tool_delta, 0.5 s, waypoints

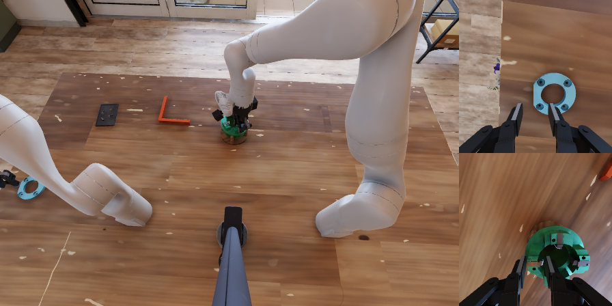R 35 692 470, -1 100 0, -41 -1 91, 30. L -764 736 260, 0 100 0, 100 0 7, 41. Camera 806, 0 89 45, 100 0 0

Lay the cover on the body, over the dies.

R501501467500500500500 L518552518501500455500
